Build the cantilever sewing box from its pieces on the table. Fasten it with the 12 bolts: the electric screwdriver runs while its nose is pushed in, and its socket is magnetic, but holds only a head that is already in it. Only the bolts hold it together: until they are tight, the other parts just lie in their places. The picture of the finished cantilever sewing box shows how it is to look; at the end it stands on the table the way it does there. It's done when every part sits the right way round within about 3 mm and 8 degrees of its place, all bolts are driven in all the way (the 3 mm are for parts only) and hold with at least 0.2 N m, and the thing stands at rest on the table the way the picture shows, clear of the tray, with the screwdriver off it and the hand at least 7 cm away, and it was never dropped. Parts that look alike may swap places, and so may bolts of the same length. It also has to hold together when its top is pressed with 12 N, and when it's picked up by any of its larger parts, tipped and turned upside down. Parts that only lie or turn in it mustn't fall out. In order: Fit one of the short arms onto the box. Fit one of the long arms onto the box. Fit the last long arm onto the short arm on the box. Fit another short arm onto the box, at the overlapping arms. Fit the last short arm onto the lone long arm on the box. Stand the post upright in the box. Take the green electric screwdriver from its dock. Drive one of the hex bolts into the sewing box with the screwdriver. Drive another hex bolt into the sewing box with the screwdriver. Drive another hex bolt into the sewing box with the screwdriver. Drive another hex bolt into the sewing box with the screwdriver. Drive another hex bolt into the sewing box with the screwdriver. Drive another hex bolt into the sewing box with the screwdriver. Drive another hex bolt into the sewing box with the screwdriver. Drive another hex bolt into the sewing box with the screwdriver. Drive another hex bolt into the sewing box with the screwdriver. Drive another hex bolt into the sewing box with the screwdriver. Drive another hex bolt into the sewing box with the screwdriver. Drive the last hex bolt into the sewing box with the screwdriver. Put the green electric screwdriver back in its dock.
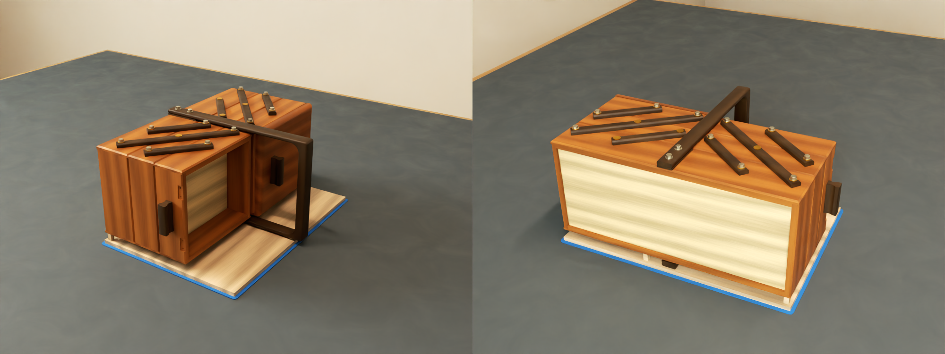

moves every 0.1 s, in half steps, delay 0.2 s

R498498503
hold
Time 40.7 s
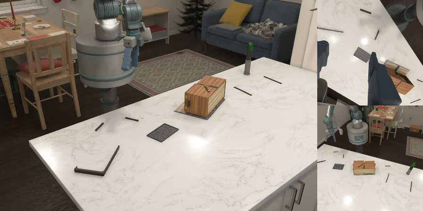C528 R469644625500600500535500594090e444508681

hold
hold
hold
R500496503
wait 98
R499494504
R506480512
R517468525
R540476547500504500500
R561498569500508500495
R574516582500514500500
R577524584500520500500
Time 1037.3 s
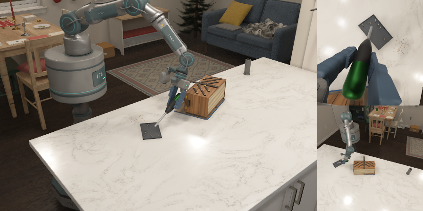C528 R514701627465590475440499580036e469581672

R518478441505562484500
R511478441503562482500
R501478441501562481500
R494478441500560483500
R487480443497560483500
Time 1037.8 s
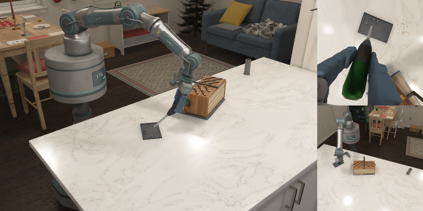C528 R518697612470596498490499600036e465591658

R483480445495562484500
R477478451493562482500
R472476454493560482500
R466478458492560484500
R464478461491562486500
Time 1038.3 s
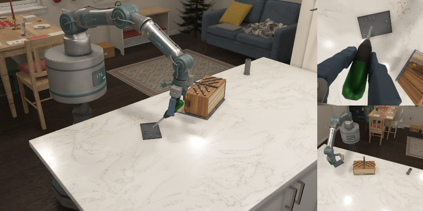C528 R514693598487599507543500590036e456585648

R461480469488562489500
R460480473487562491500
R460482480487560491500
R459484485484560491500
R457484491483560493500
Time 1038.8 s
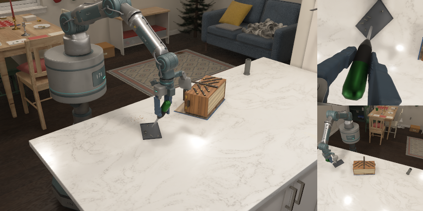C528 R505690590500600501584500554036e447572644

R455484497484560495500
R458484499484558498500
R463484503486556499500
R468486506486554502500
R471486509486552502500
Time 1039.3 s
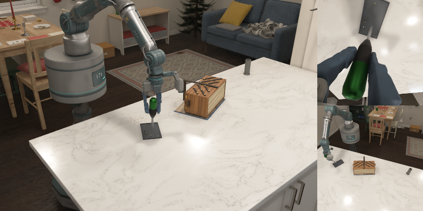C528 R495687588501599486600499506036e442560647

R473490513485550504500
R475488514486550505500
R478490516488552506500
R481490516487556508500
R481492519486558509500
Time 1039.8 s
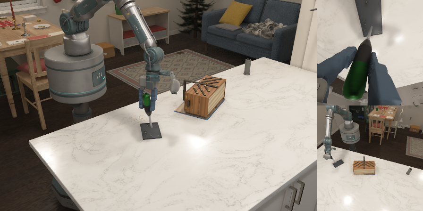C528 R488686590490597477592500461036e443556652

R485490521485560511500
R489492519486562512500
R491492518489562515500
R494494515492562514500
R497494515492560514500
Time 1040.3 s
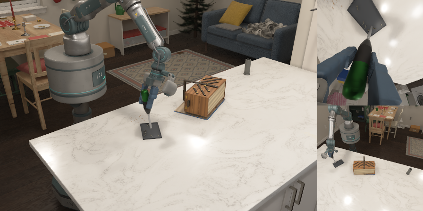C528 R485684594468592476560500420036e449561654

R501496513492554514500
R502498511496546512500
R500506507498534509500
R496514505500522507500
R498512503499510504500
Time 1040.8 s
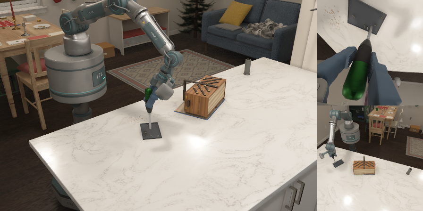C528 R485685596451587490520500402036e455574651

hold
hold
R498494503
hold
hold
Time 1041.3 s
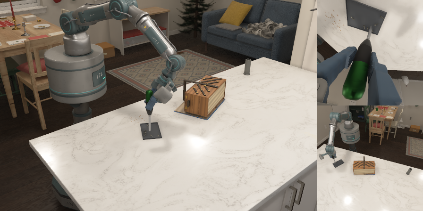C528 R485687596449586492515500401036e456578650

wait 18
R500498500
R502504494
R503510490
R502512487
R503512490
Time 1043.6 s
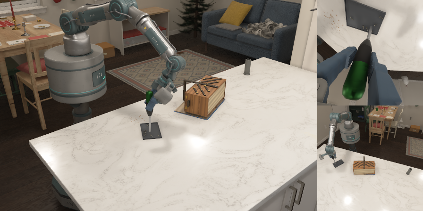C528 R485689594449585492515500401036e456580649

R501512496
R500508503
hold
R499498504
hold
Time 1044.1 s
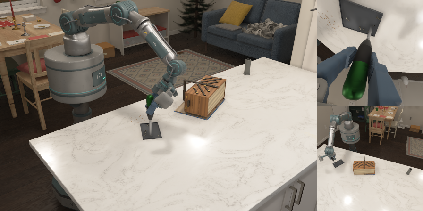C528 R486692593449585492515500401036e456584648

hold
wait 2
R502498504500496500500
R508496506500492500500
R512496507501482498500
R514496505501470498500
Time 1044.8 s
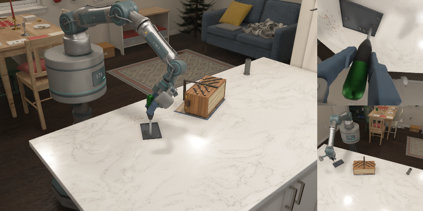C528 R487692593448585491518500402036e457584649

R512496504500460500500
R515496506498454499500
R518496506500452497500
R518496506501452498500
R518496506500452500500
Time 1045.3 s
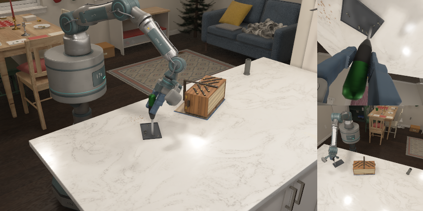C528 R491692594455585474550500413036e458577654

R517496507500452500500
R515496511500452500500
R515496511501454498500
R515496511501458498500
R513496509501466498500
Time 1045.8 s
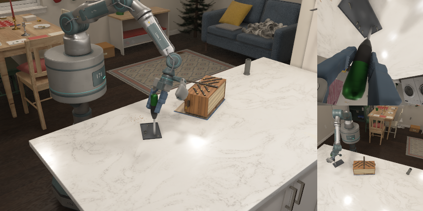C528 R495692595470585458581500442036e458569659

R507496508500478500500
R502496504500490500500
hold
hold
hold
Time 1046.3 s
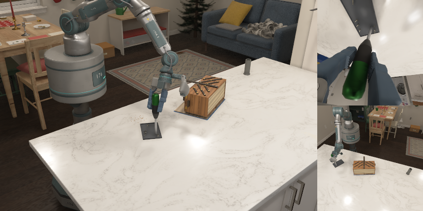C528 R498692596478586454590500457036e457566661

R498496503500500500500
hold
hold
hold
hold
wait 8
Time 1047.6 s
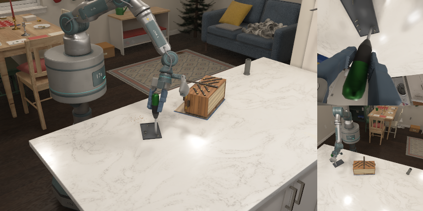C528 R497692596478586454590500457036e457566661

R499494502
R494486498503502500500
R489472492508506496500
R480474480516514492500
R472484470525520486500
R460502460533526482500
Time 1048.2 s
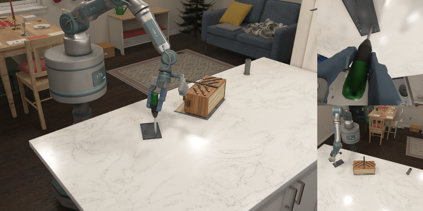C528 R496689594478589459588500453036e454563659

R452506455538530476500
R442512457542532469500
R438516462542530464500
R435524470538530461500
R433532480537530460500
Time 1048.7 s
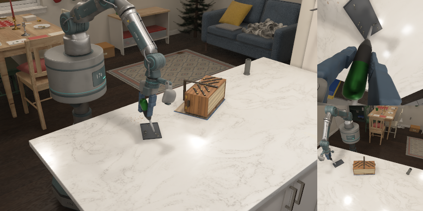C528 R483692584493600495574502433036e440564641

R431536489535532459500
R428540497531534458500
R432540505526534457500
R435542514524536458500
R441540523520538460500
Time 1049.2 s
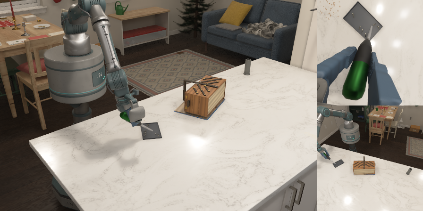C528 R467702580531593519552500415036e419570625

R446538533516540465500
R453530537511538471500
R461524536507534478500
R479524529503524485500
R499526519503514492500
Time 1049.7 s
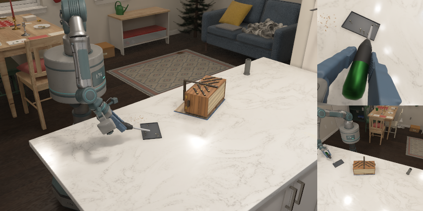C528 R455711587562577514522500402036e404575617

R507518510
hold
hold
hold
hold
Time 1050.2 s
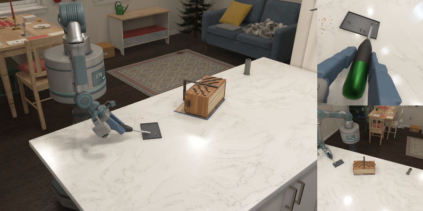C528 R455716589565575511516500401036e403578616

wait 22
R506500505
R517506507
R524508508
R525508506
R522504507
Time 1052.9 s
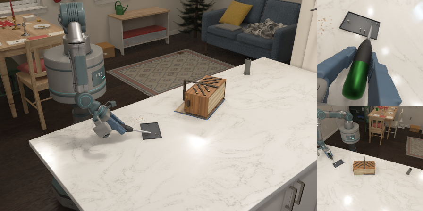C528 R457717590565575511516500401036e406580616

R521502508
R518498506
R518498506
R514496505
hold
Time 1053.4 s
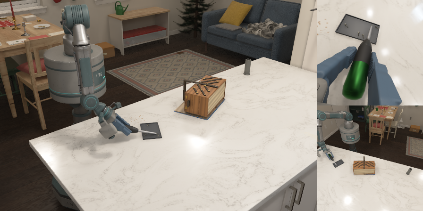C528 R463718591566574511516501401036e409581617

hold
hold
hold
hold
hold
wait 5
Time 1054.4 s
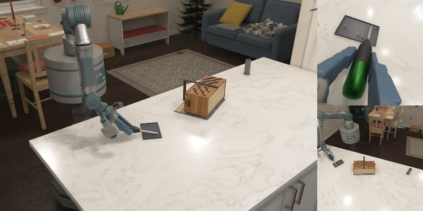C528 R464718591566574511516500401036e410581617

R500494500
R498494499
hold
hold
R498498503
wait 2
